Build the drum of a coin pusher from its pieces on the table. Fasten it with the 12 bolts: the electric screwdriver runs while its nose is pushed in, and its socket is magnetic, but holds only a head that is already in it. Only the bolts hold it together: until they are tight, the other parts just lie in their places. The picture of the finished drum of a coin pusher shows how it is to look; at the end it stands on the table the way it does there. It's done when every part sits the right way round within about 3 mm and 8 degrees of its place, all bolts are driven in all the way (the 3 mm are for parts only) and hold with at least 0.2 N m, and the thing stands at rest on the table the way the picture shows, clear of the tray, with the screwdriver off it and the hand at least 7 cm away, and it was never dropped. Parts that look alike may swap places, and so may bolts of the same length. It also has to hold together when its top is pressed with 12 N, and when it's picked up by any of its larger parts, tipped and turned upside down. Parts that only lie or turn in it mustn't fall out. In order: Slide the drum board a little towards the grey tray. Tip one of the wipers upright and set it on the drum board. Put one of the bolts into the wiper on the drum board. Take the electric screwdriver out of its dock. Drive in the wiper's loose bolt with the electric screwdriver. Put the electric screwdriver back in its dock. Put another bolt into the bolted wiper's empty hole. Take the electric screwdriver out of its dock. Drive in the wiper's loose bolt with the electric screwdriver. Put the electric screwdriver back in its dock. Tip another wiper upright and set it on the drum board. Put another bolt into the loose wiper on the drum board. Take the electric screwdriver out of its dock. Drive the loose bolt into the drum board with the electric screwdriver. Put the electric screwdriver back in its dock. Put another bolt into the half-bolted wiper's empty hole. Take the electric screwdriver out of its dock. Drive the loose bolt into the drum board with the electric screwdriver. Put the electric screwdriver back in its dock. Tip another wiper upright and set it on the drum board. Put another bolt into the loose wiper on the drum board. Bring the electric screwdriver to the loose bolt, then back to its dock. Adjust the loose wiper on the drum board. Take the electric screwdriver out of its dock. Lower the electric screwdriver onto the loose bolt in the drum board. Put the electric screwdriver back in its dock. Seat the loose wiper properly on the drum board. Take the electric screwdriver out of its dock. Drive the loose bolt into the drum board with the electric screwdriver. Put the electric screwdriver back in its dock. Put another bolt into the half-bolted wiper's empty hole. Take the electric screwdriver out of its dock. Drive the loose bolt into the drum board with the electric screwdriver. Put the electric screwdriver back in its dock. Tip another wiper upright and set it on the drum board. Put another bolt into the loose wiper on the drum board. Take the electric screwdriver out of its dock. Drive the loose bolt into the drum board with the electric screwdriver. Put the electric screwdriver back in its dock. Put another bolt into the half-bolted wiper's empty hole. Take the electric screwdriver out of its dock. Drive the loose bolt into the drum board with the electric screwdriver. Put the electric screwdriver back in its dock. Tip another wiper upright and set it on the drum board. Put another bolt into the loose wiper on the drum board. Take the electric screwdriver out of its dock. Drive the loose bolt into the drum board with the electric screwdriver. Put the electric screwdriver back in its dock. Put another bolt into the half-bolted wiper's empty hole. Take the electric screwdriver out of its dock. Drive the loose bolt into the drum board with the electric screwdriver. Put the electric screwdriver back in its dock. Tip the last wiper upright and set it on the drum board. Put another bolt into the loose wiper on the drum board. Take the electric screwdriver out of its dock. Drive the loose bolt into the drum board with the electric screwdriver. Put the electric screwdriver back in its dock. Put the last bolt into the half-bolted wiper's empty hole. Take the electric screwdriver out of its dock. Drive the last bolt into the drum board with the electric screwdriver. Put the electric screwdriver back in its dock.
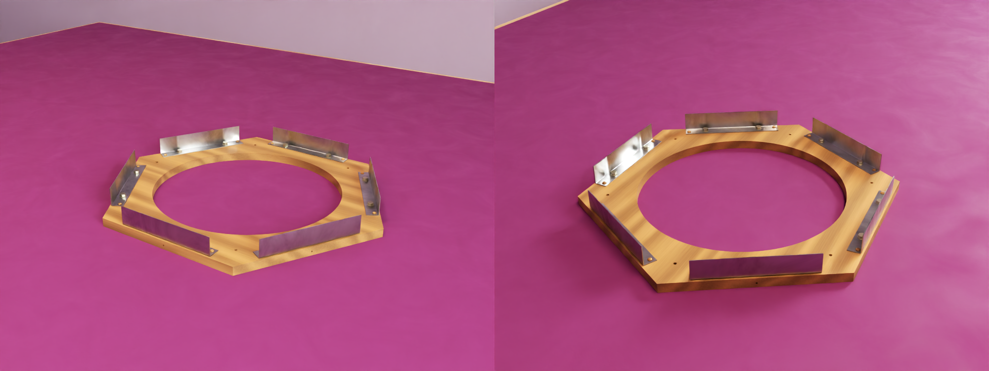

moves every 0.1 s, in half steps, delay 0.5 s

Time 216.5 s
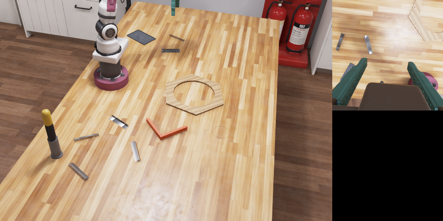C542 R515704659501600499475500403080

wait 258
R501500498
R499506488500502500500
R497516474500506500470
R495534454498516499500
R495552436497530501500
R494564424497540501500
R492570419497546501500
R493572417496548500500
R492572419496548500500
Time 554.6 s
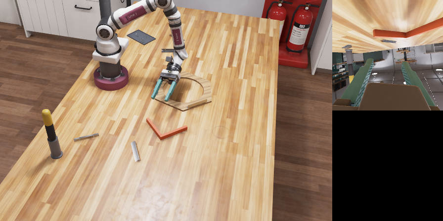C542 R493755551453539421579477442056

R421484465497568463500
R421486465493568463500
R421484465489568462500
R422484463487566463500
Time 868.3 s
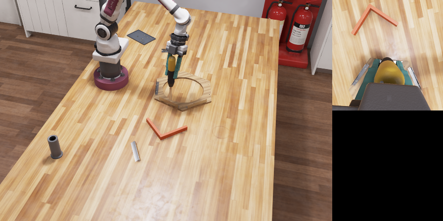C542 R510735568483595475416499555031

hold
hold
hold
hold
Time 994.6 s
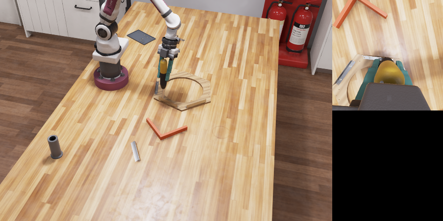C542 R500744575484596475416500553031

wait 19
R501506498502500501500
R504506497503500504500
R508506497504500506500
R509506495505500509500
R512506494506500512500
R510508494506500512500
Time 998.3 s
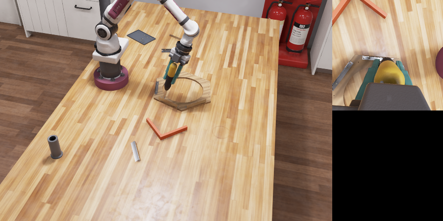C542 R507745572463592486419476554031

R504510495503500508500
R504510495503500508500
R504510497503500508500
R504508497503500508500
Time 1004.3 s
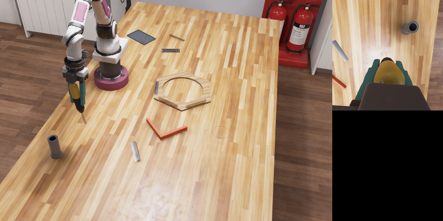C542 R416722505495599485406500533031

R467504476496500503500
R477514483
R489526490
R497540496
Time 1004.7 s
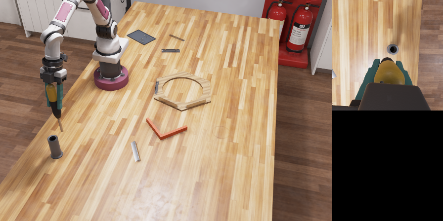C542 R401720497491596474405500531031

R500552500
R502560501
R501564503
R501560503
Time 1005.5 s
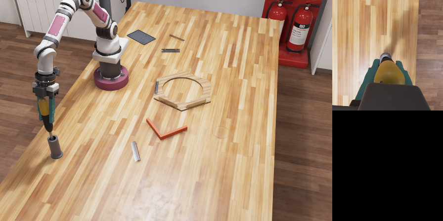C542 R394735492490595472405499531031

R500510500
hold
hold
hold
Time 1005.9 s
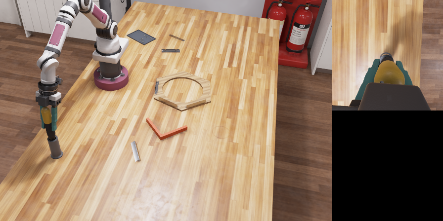C542 R394743492490596472405499531031

hold
hold
hold
hold
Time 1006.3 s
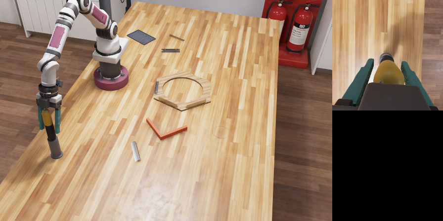C542 R394744492490595472405499531056

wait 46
R503498508
R508496526
R516496550
R526496572
R546498566503494499500
R575504533507484499500
R596514503511472501514
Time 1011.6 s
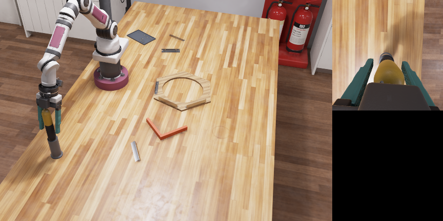C542 R395744493490595472405499531056

R606526491515462501500
R607532489515456501500
R609534490515454501500
R607534489515454501500
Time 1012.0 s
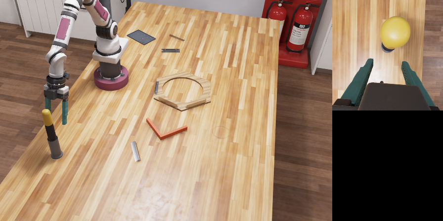C542 R400743504490595471405499530056

R607536489513454500500
R607536489513454500500
R609536490513454500500
R607538489513454500500
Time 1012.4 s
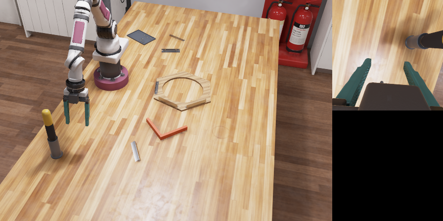C542 R423748503495598479400496502070

R605540488513454502500
R597538486511460501500
R586536487509468500500
R566530491505478498500
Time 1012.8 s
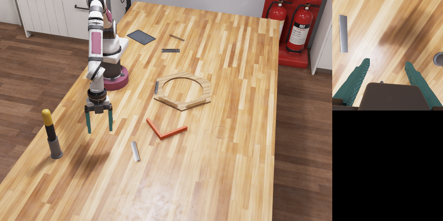C542 R445756501499599489405495470070

R545524495501488498500
R526516497
R510508498
hold
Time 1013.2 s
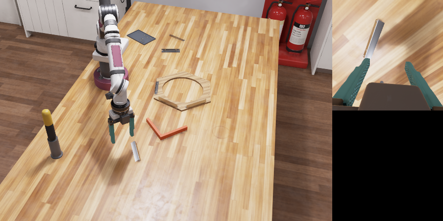C542 R463763499499600497416497446070

hold
hold
hold
hold
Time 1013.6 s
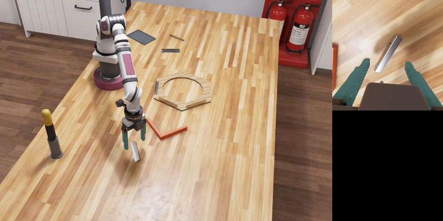C542 R473768497499600500422499437070

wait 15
R503502499500504500460
R504508500500514500460
R506514501500526500460
R510518502500540500460
R512522503500548500460
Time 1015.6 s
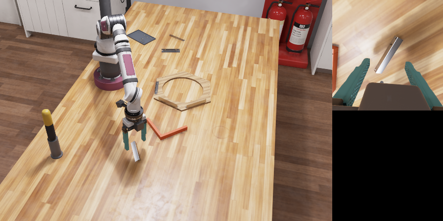C542 R473768497499600499422499437070

R510522502500546500466
R508520502500536500500
R504516500500520500500
R502516501500508500500
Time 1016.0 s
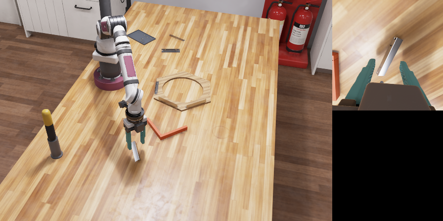C542 R474770498499600500415499448041

R500512500
R500508500
hold
hold
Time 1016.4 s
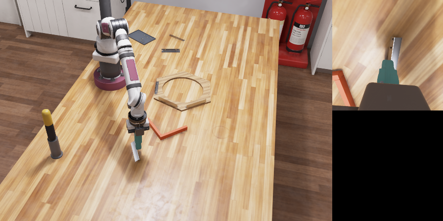C542 R476774498499600500403499475000

R501504498
R503504499
hold
R504504500
R506504501
R508504502
R508504502
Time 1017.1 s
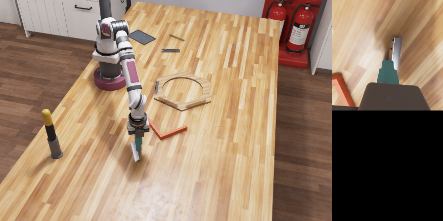C542 R476776498499600500403499477000

R509504500
R509504500
R508504502
R508504502
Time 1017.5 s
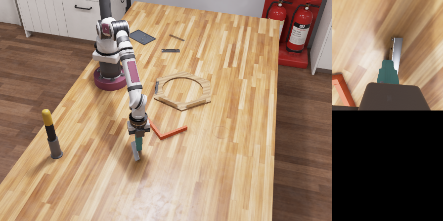C542 R477776498498600500403498477000

R508506502
R509506500
R509506500
R509504500
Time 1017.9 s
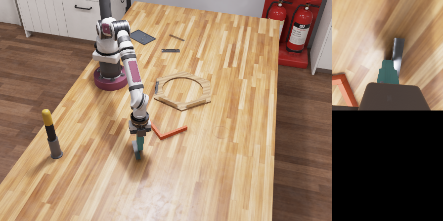C542 R478775499498600500403498477000

R510502502
R512500503
R512496503
R506488501
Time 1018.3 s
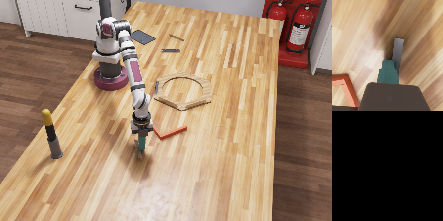C542 R480776499499600500403499477000

R502480501
R498476499
R496478498500500500526
R490486498
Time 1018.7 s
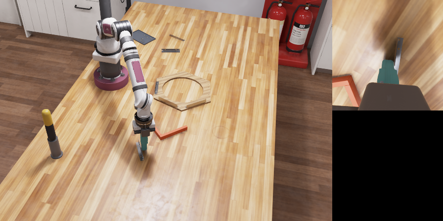C542 R482776500499600500403499477000

R484494497
R479500497
R480502495
hold
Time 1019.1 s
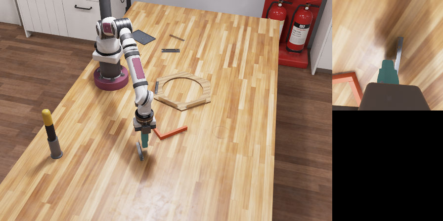C542 R482772499499600500403499476000

hold
hold
hold
hold
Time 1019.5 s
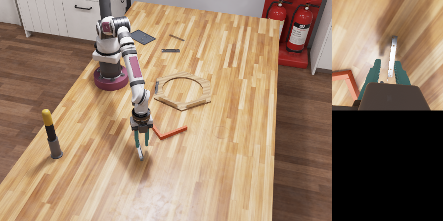C542 R479771499499600500403499476026

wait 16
R500504500500500500494
R502518501
R503526499
R503526499
R500520500
hold
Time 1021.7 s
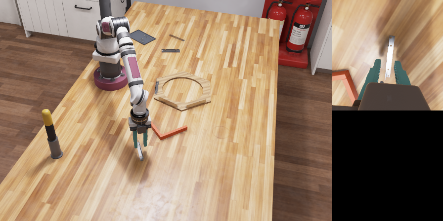C542 R478771499499600500403499476026

hold
hold
R500500500500500500480
hold
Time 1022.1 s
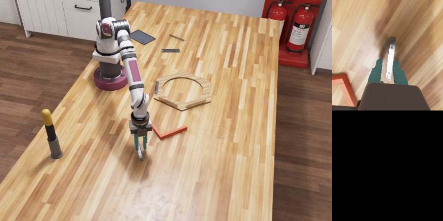C542 R479776498499600500403499477020

hold
hold
hold
hold
hold
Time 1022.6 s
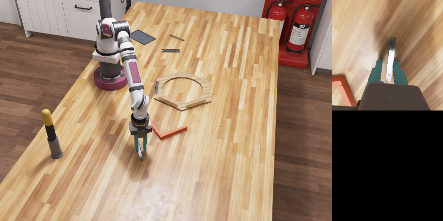C542 R479777498499600500403499476020

hold
hold
hold
hold
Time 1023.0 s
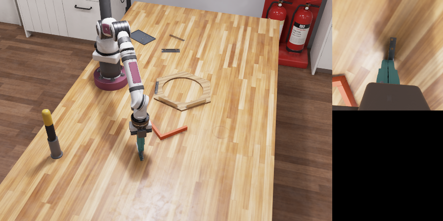C542 R478777498499600500403499476000

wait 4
R500494500
R500478500
R506462510
R526456530
R543462554500502500500
R557474571500506500500
R566484580503508499500
R569490583503508499500
R568492585503508499500
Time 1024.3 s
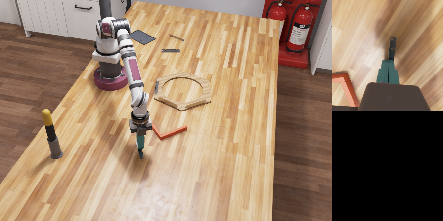C542 R480771500499600499403499476000

R565494586503508499500
R566496584503508499500
R568496585502510501500
R569496583500510500500
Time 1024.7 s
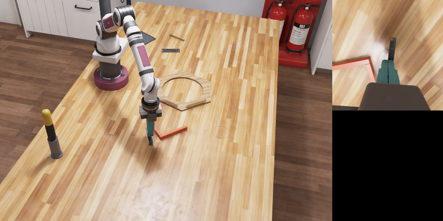C542 R492766514499600499402499480000

R571498584501508498500
R571498584504508497500
R570500586503508499500
R568500585503508499500
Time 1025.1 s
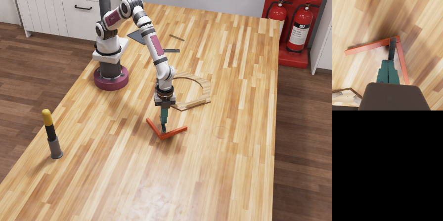C542 R503765529499600499401499485000

R571502584501508498500
R571502584501510498500
R568502585503510499500
R568502585504508497500
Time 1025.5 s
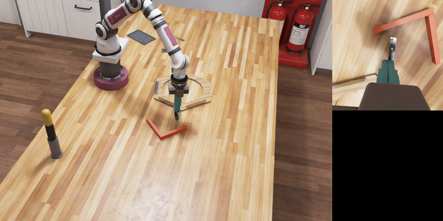C542 R519764549499600499400499492000

R568504585501508498500
R570506586501508498500
R571508584503508499500
R569512579504506497500
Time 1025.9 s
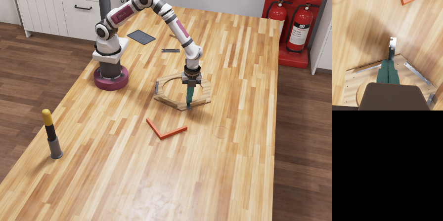C542 R533765566499600498400499498000

R556516569502504496500
R542522551
R524526529501502498500
R509526509
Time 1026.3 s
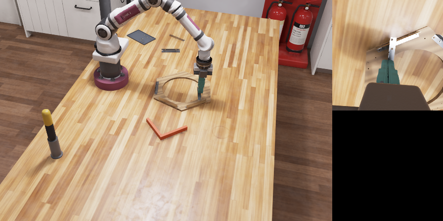C542 R545765581499600498400499503000

R502516501
hold
hold
hold
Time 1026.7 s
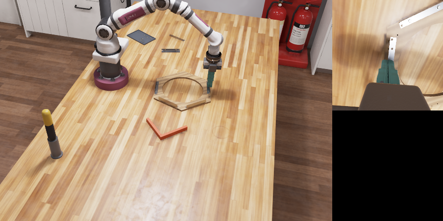C542 R557769595499600499400499506000

hold
hold
hold
hold
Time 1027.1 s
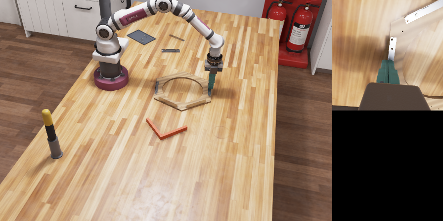C542 R558772596500600499400500507000

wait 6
R500504500
R498510499
R496512500
hold
hold
hold
hold
hold
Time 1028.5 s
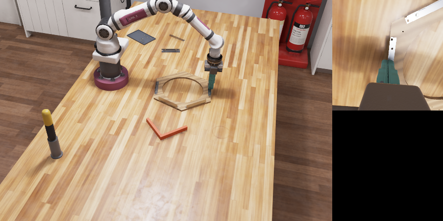C542 R558773596500600499400500507000

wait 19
R500504500
R500508500
R500508500
hold
R500504500
hold
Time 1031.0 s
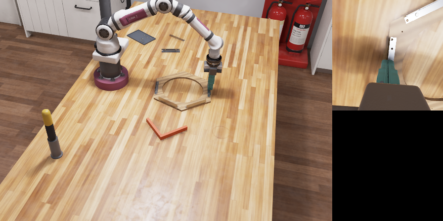C542 R557774596500600499400500507000

hold
hold
hold
hold
